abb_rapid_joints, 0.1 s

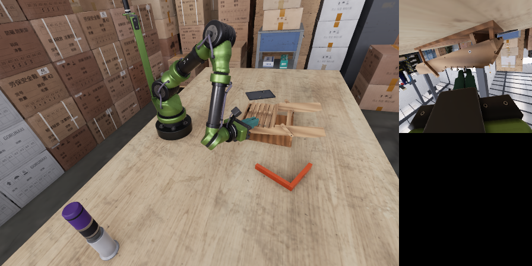R joints 51 49 -29 131 51 129 -38, 269 -241 87, 97 22 -14, -22 98 2, 6. Camera -134 -724 504, 27 76 -60, 91 -40 -10
MoveAbsJ [50.8,48.7,-29.1,130.5,51.3,129.0,-37.9], vmax, fine, tool0;
g_MoveTo 6.1;

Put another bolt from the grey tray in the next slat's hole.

MoveAbsJ [50.8,48.7,-29.1,130.7,51.5,128.9,-38.1], vmax, fine, tool0;
g_MoveTo 0.1;
